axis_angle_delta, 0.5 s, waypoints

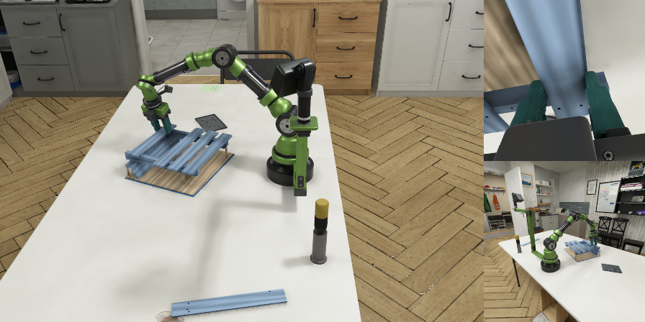R 491 -146 105, -10 -26 -96, 93 -38 0, 43. Camera 27 1501 971, 8 -85 -52, -100 -8 -3

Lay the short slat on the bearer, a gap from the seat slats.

position: -0.1 0.0 -0.5; rotation: 0.90 -0.37 0.24 0.1; gripper: 3.3
